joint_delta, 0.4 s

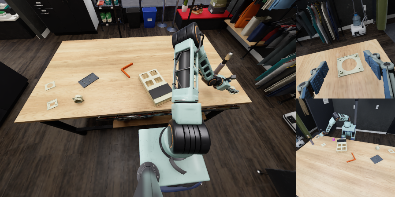R joints 6 66 -43 108 -126 25 15, 383 -550 824, 4 -90 -43, -100 -5 0, 88. Torso joints 306. Base. Camera -14 129 1425, 50 -5 -87, -9 -100 0

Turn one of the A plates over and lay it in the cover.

R528526523480482522518500
